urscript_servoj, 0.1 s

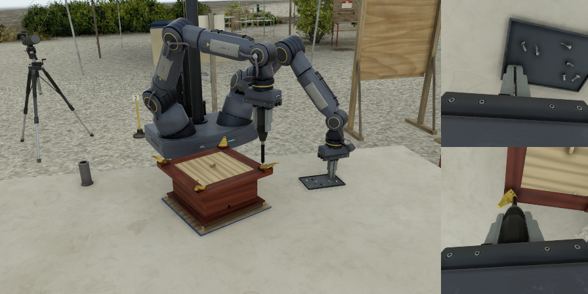R joints -24 47 1 61 -19 81 101, 557 -35 287, 1 0 -100, -95 -31 -1, 31. L joints -9 60 -40 85 22 40 140, 521 316 15, -2 0 -100, -18 -98 0, 2. Torso joints 515. Base. Camera 1470 -656 659, -83 42 -37, 47 88 -3
servoj([-0.4211, 0.8128, 0.0168, 1.0712, -0.3342, 1.4131, 1.7663]) # right
rq_move(182) # right
servoj([-0.1613, 1.0480, -0.7031, 1.4839, 0.3860, 0.6992, 2.4472]) # left
rq_move(251) # left
set_torso([0.515])
set_base([0.000, 0.000, 0.0000])

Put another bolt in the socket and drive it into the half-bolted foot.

servoj([-0.4189, 0.8141, 0.0170, 1.0659, -0.3334, 1.4189, 1.7629]) # right
rq_move(205) # right
servoj([-0.1601, 1.0497, -0.7021, 1.4836, 0.3864, 0.6993, 2.4468]) # left
rq_move(250) # left
set_base([0.000, 0.000, -0.0001])
